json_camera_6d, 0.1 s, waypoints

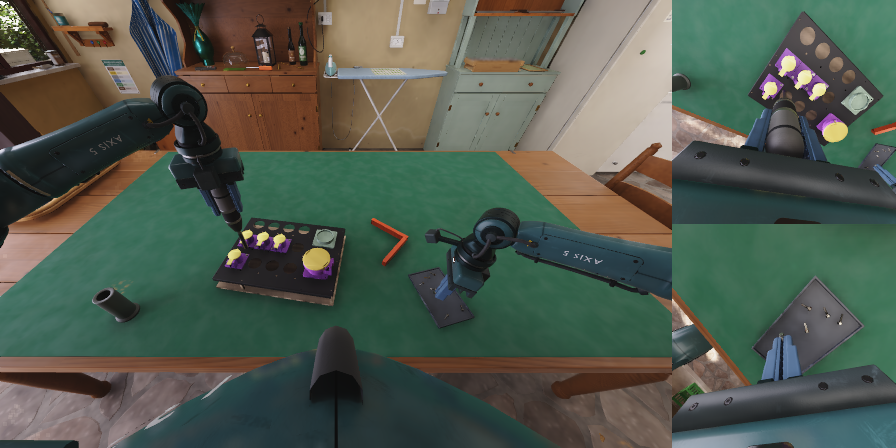R 252 165 535, -18 76 63, 34 -55 76, 2. L -234 -36 485, 1 71 70, 97 -19 18, 35. Base. Head 0 44. Camera 534, 0 -72 -70
{"right": {"position": [0.252, 0.165, 0.535], "rotation": [-0.923, -0.350, 0.159, 0.341, -0.553, 0.761], "gripper": 0.002}, "left": {"position": [-0.234, -0.036, 0.485], "rotation": [-0.261, -0.677, 0.689, 0.965, -0.190, 0.179], "gripper": 0.035}, "base": [0.000, 0.000, 0.000], "head": [0.001, 0.769]}

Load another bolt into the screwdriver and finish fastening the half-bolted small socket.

{"right": {"position": [0.221, 0.159, 0.524], "rotation": [-0.909, -0.377, -0.177, 0.072, -0.560, 0.825], "gripper": 0.000}, "left": {"position": [-0.189, -0.046, 0.449], "rotation": [-0.271, -0.674, 0.687, 0.963, -0.188, 0.195], "gripper": 0.025}, "base": [0.000, 0.000, 0.000], "head": [0.002, 0.760]}
